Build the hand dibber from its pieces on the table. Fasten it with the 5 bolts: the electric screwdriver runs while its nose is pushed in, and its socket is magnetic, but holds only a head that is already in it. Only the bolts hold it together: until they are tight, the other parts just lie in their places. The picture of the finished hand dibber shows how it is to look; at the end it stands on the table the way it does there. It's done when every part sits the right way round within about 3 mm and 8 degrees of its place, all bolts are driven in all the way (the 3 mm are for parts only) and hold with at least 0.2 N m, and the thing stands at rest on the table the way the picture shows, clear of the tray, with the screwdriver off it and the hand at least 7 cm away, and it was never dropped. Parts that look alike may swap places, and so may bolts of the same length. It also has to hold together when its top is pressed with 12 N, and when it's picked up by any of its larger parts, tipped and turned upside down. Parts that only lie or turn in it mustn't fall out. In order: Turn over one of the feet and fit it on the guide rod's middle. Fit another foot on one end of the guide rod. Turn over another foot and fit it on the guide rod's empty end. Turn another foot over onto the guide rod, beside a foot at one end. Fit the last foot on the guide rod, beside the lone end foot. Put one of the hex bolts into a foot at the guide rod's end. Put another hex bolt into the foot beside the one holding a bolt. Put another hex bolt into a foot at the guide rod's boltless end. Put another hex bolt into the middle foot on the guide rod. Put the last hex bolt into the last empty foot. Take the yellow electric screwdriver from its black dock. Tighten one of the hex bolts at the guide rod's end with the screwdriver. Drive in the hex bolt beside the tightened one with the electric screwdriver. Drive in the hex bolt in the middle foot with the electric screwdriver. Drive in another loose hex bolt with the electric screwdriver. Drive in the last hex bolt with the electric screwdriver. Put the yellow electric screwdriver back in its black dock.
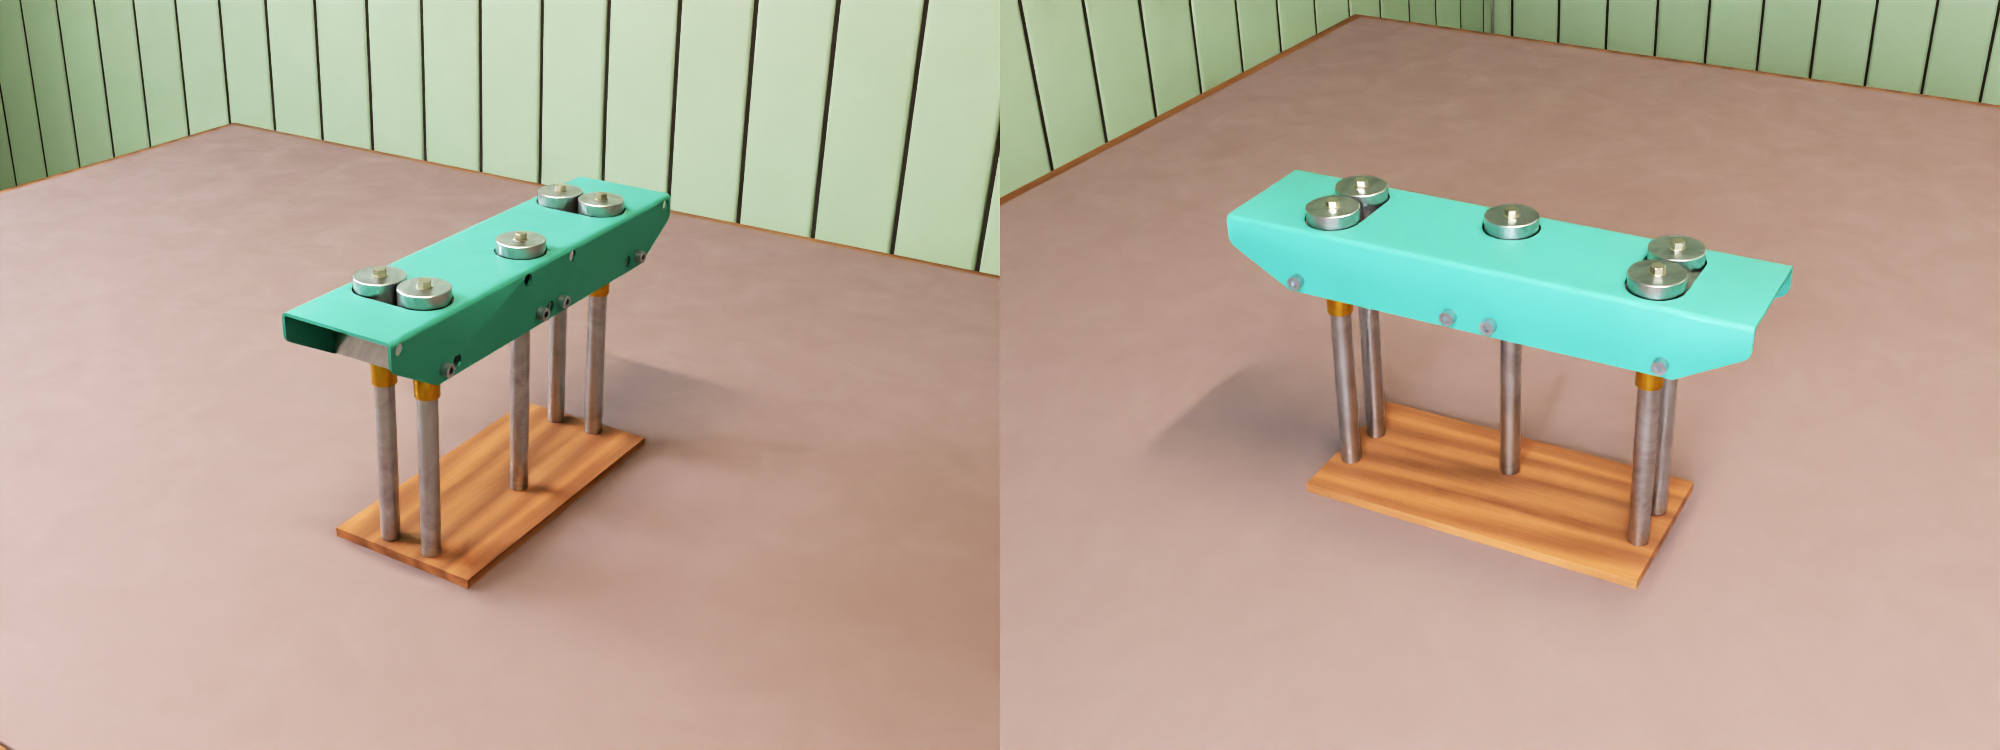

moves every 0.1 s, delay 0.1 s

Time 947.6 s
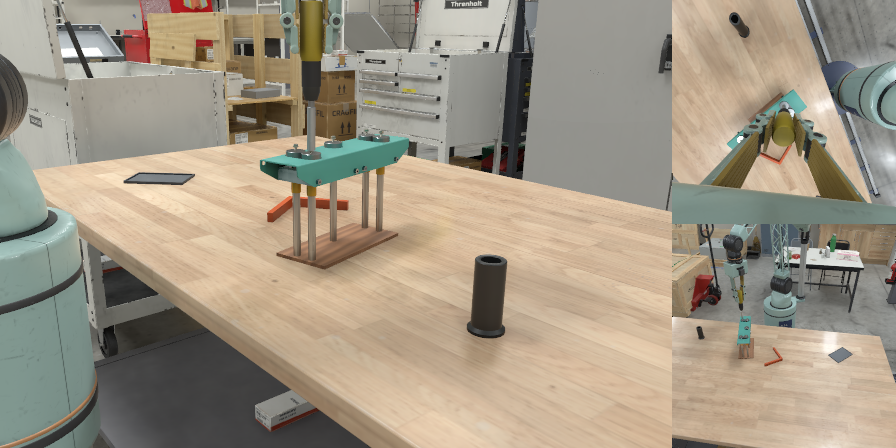C517 R493504498499600500400499491034e393362476

hold
R500504500
hold
hold
hold
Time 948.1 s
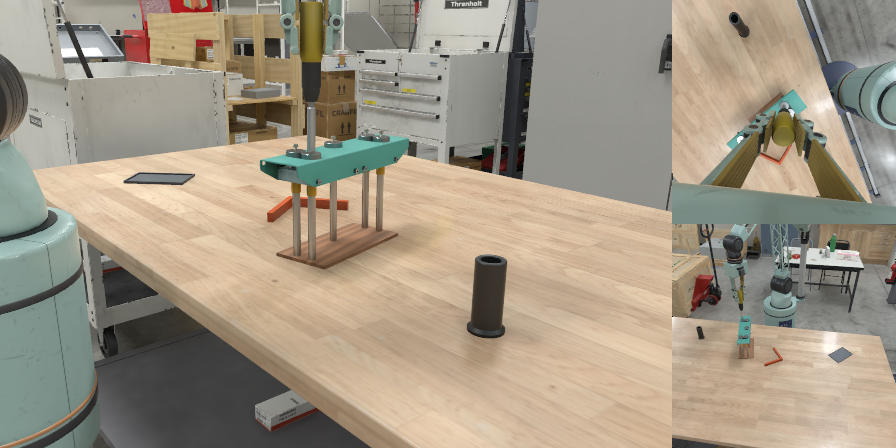C517 R493504498499600500400499491034e393362476

hold
R499503500
hold
hold
R500503500
